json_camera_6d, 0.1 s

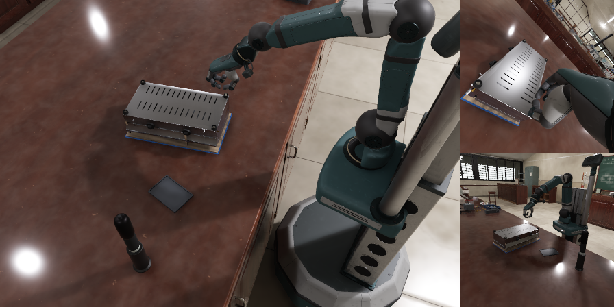R -25 -202 1183, 1 63 78, -93 -29 24, 0, tips 18 37 106, 19 57 108, 6 43 74. Base. Camera 944, -1 -63 -78
{"arm": {"position": [-0.025, -0.202, 1.183], "rotation": [-0.373, 0.722, -0.583, -0.928, -0.286, 0.239], "gripper": 0.000, "thumb": [0.018, 0.037, 0.106], "index": [0.019, 0.057, 0.108], "middle": [0.006, 0.043, 0.074]}, "base": [0.000, 0.000, 0.000]}

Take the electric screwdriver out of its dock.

{"arm": {"position": [-0.024, -0.202, 1.183], "rotation": [-0.374, 0.722, -0.582, -0.928, -0.287, 0.240], "gripper": 0.000, "thumb": [0.018, 0.036, 0.107], "index": [0.019, 0.058, 0.108], "middle": [0.006, 0.043, 0.074]}, "base": [0.000, 0.000, 0.000]}
